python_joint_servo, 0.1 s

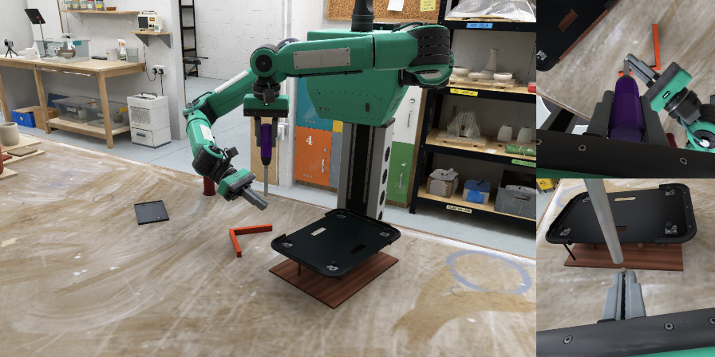R joints 53 39 -69 87 -60 48 -72, 610 -54 125, 0 89 -45, 100 0 0, 2. L joints 104 10 -101 80 -72 84 93, 606 -44 308, -4 -2 -100, 42 -91 0, 29. Torso joints 656. Base. Camera 1539 510 650, -80 -47 -38, -51 86 1
right.servo_j([0.924, 0.674, -1.213, 1.523, -1.042, 0.839, -1.253])
right.gripper.move(0.002)
left.servo_j([1.816, 0.167, -1.757, 1.401, -1.264, 1.471, 1.622])
left.gripper.move(0.029)
torso.move(0.656)
base.move(0.000, 0.000, 0.000)

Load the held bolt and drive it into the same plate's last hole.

right.gripper.move(0.003)
left.servo_j([1.805, 0.169, -1.764, 1.403, -1.275, 1.459, 1.621])
left.gripper.move(0.000)
